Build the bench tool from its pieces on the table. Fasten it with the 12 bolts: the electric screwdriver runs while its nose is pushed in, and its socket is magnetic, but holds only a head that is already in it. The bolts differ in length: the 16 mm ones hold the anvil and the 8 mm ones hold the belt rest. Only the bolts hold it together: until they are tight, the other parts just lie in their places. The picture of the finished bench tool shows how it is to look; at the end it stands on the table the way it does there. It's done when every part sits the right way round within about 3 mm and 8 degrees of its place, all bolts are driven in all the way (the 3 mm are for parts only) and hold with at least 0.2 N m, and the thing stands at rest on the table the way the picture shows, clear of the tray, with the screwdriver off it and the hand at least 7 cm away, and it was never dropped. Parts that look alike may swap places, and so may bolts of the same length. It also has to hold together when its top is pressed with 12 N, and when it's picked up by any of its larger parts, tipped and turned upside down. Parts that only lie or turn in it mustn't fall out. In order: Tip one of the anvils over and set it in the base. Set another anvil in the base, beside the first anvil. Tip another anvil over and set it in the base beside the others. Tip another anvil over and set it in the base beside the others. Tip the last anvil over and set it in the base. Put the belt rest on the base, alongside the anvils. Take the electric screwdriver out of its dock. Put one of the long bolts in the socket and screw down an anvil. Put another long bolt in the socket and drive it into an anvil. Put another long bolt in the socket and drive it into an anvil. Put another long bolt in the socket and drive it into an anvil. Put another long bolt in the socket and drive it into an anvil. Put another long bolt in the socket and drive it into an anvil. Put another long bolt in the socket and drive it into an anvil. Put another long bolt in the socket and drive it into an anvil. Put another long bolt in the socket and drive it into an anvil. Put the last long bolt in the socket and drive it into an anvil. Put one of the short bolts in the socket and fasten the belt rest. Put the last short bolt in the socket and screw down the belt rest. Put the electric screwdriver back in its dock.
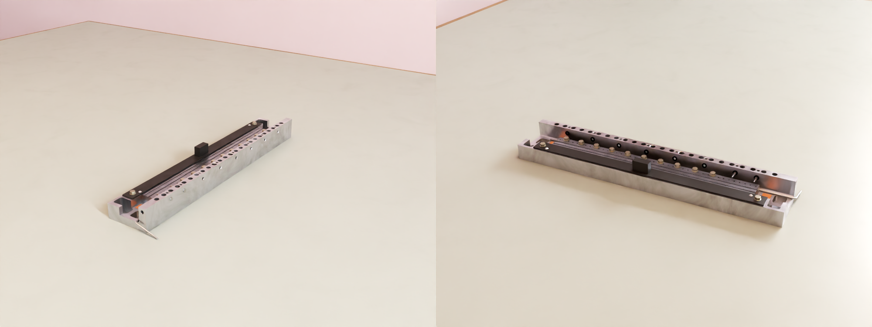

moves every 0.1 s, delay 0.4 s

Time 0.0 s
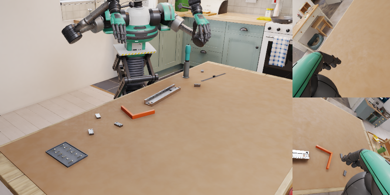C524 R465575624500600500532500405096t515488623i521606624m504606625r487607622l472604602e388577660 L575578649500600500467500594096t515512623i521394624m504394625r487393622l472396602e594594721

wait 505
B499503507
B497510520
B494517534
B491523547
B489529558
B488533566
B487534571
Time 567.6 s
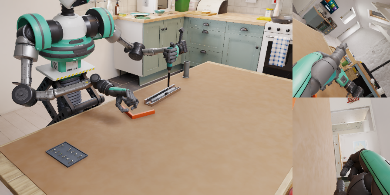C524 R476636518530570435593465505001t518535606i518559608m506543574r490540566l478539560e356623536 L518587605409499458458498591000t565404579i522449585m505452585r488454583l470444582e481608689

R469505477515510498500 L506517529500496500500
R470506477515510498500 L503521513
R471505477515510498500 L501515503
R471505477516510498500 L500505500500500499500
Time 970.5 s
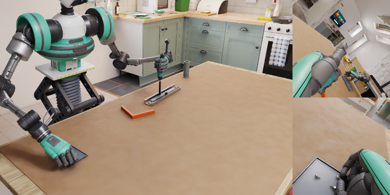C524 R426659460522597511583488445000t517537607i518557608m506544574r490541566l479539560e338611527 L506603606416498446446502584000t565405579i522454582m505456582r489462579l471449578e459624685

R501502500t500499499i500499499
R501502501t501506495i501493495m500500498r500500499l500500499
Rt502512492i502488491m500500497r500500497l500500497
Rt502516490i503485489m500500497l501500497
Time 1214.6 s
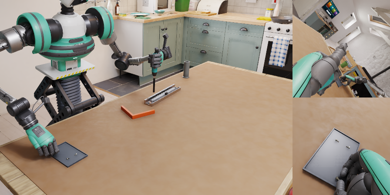C524 R403659477504597525578513439001t517535607i518559608m506543574r490540566l479539559e315579521 L497593595410496457456500590000t565404579i521454581m505457581r489463577l471450577e463624681

R499499500
hold
hold
R500500501
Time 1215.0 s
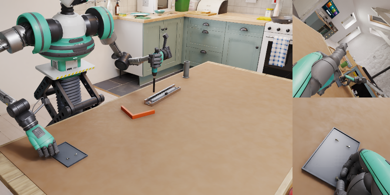C524 R404660477504597524578512439000t517535607i518558607m506543574r490540566l479539559e316580521 L497593595410496457456500590000t565404579i521454581m505457581r489463577l471450577e463624681

hold
hold
hold
hold
hold
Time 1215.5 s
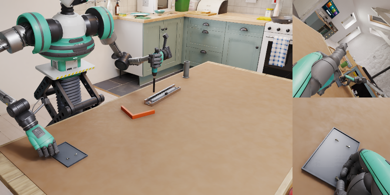C524 R403660477504597525578513439000t517535607i518559608m506543574r490540566l479539559e316579521 L497593595410496457456500590000t565404579i521454581m505457581r489463577l471450577e463624681

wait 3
R499501500
hold
Rt500503500i500497501
Rt500504500i500496501
Ri501495500
Rt500504500i501495500
hold
R500500501t500504500
Rt500503497i500497498m500500499r500500499l500500499
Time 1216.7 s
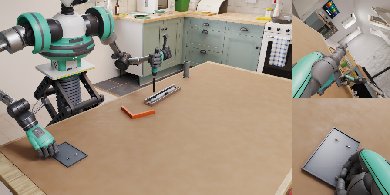C524 R403660477504597525578512439000t518539607i519555608m506543574r490540566l479539559e316579521 L497593595410496457456500590000t565404579i521454581m505457581r489463577l471450577e463624681

Rm500500498r500500498
Rt501504497i501495497l500500498
Rm500500498r500500498
hold
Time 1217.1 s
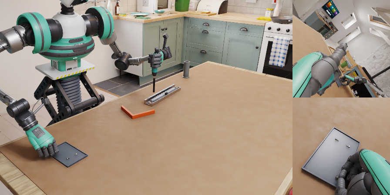C524 R403660477504597525578513439000t517540607i519553608m506543574r490540566l479539559e315579521 L497593595410496457456500590000t565404579i521454581m505457581r489463577l471450577e463624681

Rl500500499
hold
hold
Rm500500499
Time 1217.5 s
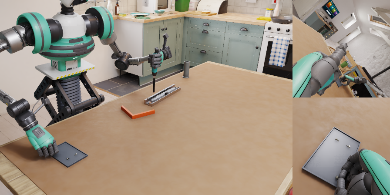C524 R403660477504597525578513439000t518540607i520552608m506543571r490540563l479540557e315579521 L497593595410496457456500590000t565404579i521454581m505457581r489463577l471450577e463624681

R500501500
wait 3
Re499507503
hold
hold
